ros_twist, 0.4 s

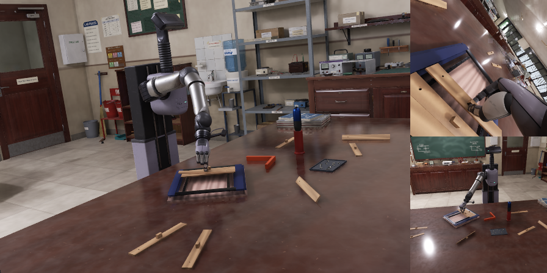R 580 -434 58, -2 -8 -100, 51 -86 5, 0, tips 13 31 104, 14 47 105, 5 38 53, -9 36 46. Base. Camera 1611 -1720 526, -61 77 -20, 79 60 -11

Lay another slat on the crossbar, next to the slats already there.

twist: {linear: {x: 0.010, y: 0.007, z: -0.027}, angular: {x: 0.02, y: -0.08, z: 0.02}}
gripper: {position: 0.001}
thumb: {thumb_x: 0.000, thumb_y: 0.000, thumb_z: 0.000}
index: {index_x: 0.000, index_y: 0.000, index_z: 0.000}
middle: {middle_x: 0.000, middle_y: 0.000, middle_z: 0.000}
ring: {ring_x: 0.000, ring_y: 0.000, ring_z: 0.000}
cmd_vel: {linear: {x: 0.000, y: 0.000}, angular: {z: 0.000}}
